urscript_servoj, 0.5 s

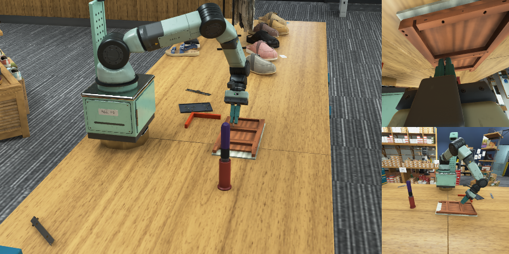R joints -15 70 32 89 -62 70 -9, 421 160 49, -1 -54 -84, 100 -2 0, 6. Camera 688 -1697 901, -21 88 -43, 97 23 -1
servoj([-0.2617, 1.2138, 0.5588, 1.5561, -1.0866, 1.2267, -0.1612])
rq_move(239)

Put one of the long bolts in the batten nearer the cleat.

servoj([-0.2659, 1.2224, 0.5560, 1.5487, -1.0878, 1.2251, -0.1606])
rq_move(245)
